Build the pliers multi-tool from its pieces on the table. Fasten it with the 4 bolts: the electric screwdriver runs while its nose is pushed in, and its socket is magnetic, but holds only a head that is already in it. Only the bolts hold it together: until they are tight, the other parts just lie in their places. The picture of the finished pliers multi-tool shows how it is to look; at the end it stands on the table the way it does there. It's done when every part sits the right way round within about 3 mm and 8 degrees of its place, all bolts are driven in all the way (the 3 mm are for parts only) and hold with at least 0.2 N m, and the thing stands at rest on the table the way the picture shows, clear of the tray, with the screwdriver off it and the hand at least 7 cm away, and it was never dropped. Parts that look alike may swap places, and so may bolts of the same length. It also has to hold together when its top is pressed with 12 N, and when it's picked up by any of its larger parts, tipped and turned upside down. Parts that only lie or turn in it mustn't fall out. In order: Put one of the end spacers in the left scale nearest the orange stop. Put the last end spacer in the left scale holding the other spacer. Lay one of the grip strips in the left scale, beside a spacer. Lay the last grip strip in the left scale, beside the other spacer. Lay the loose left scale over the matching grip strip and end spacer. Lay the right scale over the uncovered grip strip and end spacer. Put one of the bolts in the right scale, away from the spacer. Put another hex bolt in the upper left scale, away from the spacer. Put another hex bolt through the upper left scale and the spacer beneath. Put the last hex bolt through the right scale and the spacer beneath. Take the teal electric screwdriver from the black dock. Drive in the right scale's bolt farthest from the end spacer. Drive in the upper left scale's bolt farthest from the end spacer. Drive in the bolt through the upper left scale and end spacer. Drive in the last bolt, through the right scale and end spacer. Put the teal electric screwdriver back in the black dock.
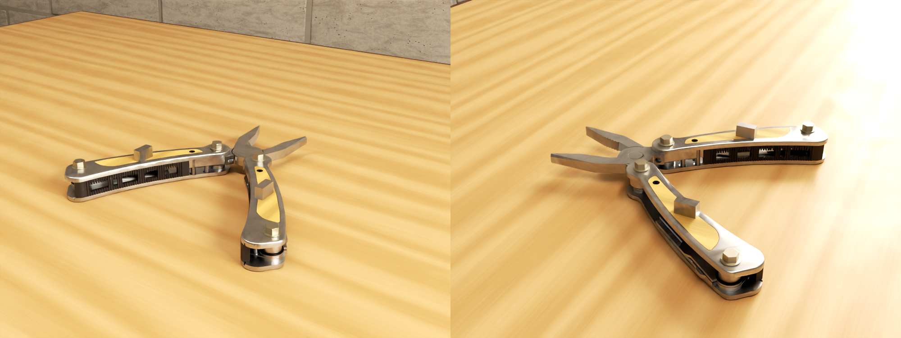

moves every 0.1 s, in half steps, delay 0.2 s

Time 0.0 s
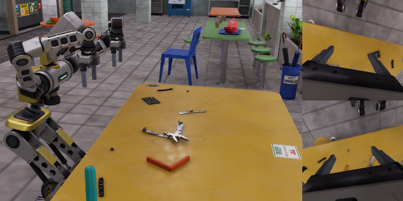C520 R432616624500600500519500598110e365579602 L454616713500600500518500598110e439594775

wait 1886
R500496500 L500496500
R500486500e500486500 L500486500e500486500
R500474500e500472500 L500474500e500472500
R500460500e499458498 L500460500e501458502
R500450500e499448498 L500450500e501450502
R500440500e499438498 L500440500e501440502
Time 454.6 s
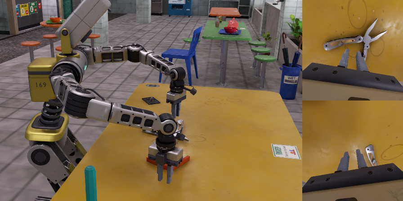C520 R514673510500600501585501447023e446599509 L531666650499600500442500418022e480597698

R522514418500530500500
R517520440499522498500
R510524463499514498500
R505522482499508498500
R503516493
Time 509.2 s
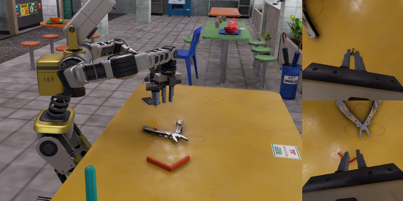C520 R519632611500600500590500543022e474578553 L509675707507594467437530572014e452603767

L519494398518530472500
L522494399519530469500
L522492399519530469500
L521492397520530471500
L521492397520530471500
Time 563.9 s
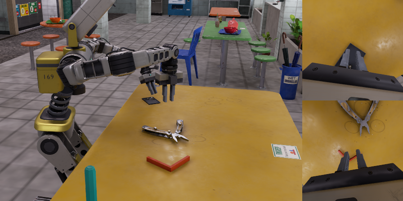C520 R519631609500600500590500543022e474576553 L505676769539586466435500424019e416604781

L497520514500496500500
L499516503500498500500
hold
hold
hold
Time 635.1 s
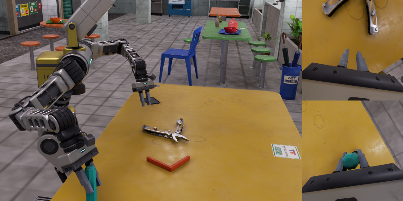C520 R461647464542588479455500411030e392617529 L495666685518595474417501444024e455602765

R501452502
R501444502500500500500
R501442502e515484490
R500442500
R500442500
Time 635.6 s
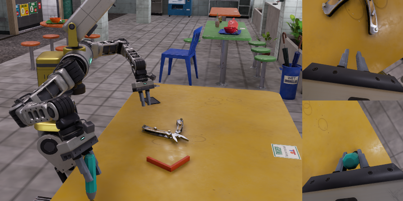C520 R461635465542588479455500411030e394613527 L495666686518595474417501444024e455602765

R500442500
R500446500
R500452500
R501464506e516494495
R506476517500496500500
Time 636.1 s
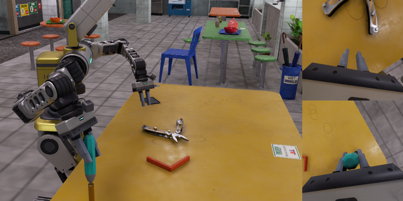C520 R461620465542588479455500411030e398608525 L495666685518595474417501444024e455602765

R516488537500492500500
R523498559500490500500
R531504580500486500500
R535508594500484500500e482522509
R539510600502482499500 Le502494499
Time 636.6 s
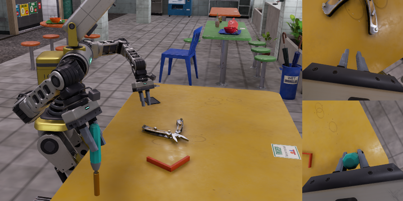C520 R466618479543588482463499407030e396610526 L495666685518595474417501444024e455602765

R539508600502482499500
R541508602500482500500
R539508603500482500500e501508502
R539508603502480499500
R540508605502480499500
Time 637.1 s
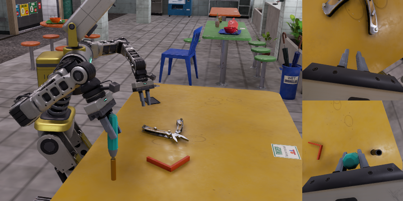C520 R476621503546588489477499403030e393613527 L495666686518595474417501444024e455601765

R540508605501482502500e517496494
R540506605501482502500
R541506602500482500500
R541508602500482500500e535484488
R541508602502482499500 Le500504500
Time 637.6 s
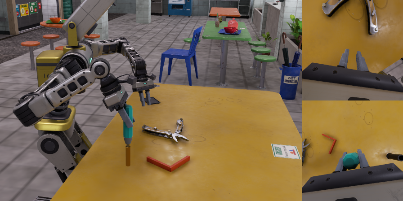C520 R486623531546588497494500400030e398611525 L495666685518595474417501444024e456601765

R542506604502482499500e551474484
R540508605500482500500
R539504603500482500500
R538508601500482500500
R539510600500482500500
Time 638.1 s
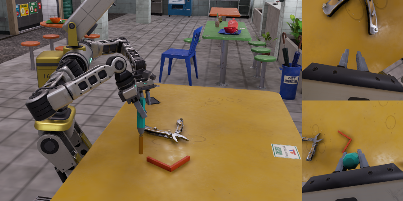C520 R496626559546589504510500400030e413603522 L495666686518595474417501444024e456600765

R538510601500482500500
R538508601502482499500
R538506601502482499500
R541506602500482500500
R541506602499482498500e598458540
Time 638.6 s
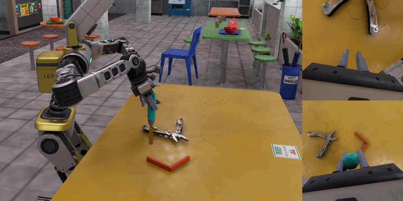C520 R506629586545589513526500404030e436592524 L495666685518595474417501444024e456600765

R541506602501482497500
R538504599502482499500
R539506600500482500500
R539506600500482500500
R539504600502482499500e575480571
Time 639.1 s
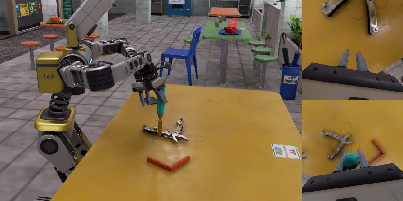C520 R516632613542589519542500409030e462583537 L495666685518595474417501444024e456601765

R537506593502484499500
R531510580501486497500
R525514558501490497500
R517514534502494499500
R509514514500496500500
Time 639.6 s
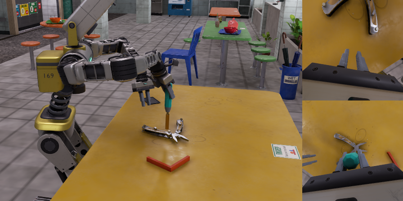C520 R524635636539588525554500416030e478581554 L495666686518595474417501444024e456600765

R502510503
R502506499
hold
hold
hold
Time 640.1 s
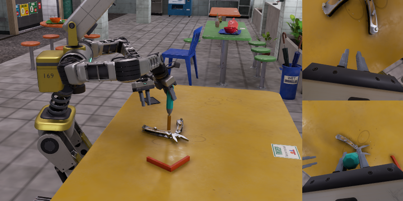C520 R526638638539589526555500417030e479583556 L495666686518595474417501444024e456600765

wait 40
R500500500
R501502502
R501502502
R500502500
R500504500
R500504500
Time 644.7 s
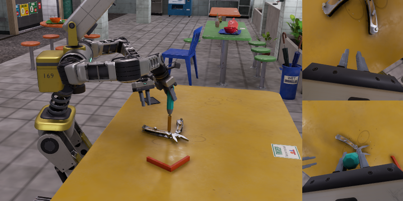C520 R526639638539588526555500417030e479583556 L495666686518595474417501444024e456600765

R500506500
R500508500
R500510500
R500512500
R500512500
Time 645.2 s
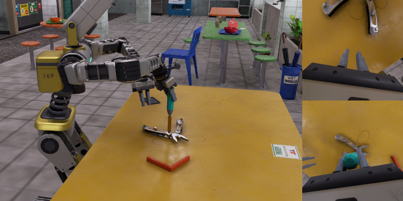C520 R526639638539588526555500417030e479583556 L494666686518595474417501444024e456600765

R499514498
R499514498
R500514500
R500516500
hold
